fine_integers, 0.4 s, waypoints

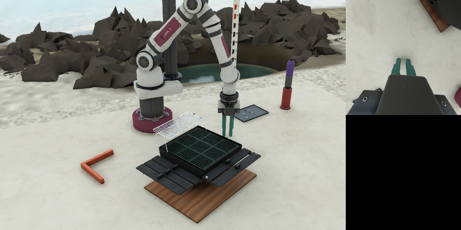R 222 245 27, 0 0 -100, -35 -94 0, 14. Camera 1349 -300 773, -85 24 -47, 29 96 -3
22191,24484,2687,-30905,5546,39,1400

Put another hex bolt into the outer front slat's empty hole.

22248,24476,2187,-30892,5532,25,1400
